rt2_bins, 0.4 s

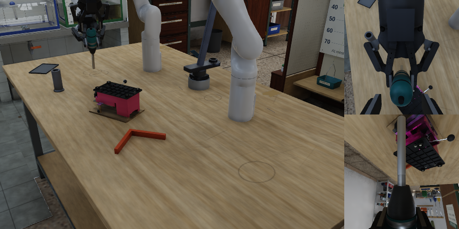R 458 -100 257, 22 84 -50, -97 26 0, 36. L 466 -64 332, -9 -37 -93, -97 26 -1, 56. Camera 906 1118 586, -50 -74 -46, -83 56 0

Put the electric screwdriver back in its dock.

0 132 120 127 131 126 125 177 125 168 135 139 126 128 86
